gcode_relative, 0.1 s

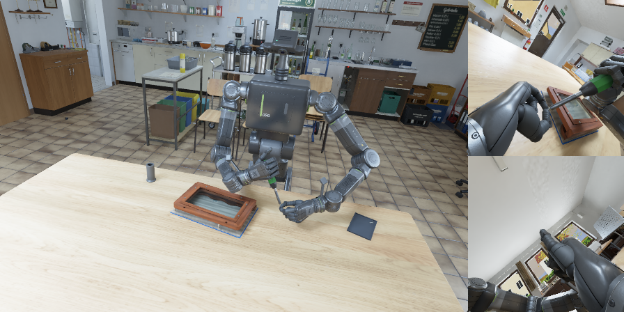R 352 60 269, -62 71 32, 75 42 52, 0, tips 66 95 79, 22 37 66, 5 33 61, -11 30 60, -27 35 68. L 422 94 80, -20 -94 -27, -98 22 -4, 0, tips 18 -40 105, 19 -53 107, 6 -45 62, -10 -43 56, -22 -42 51. Base. Camera 1392 79 779, -87 -17 -45, -23 97 7

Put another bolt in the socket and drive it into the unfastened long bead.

T1 G91 G1 X0.3 Y0.0 Z-0.1
T2 G91 G1 X-0.4 Y-0.7 Z0.8 A0.0 B-0.2 C0.5 S0.2
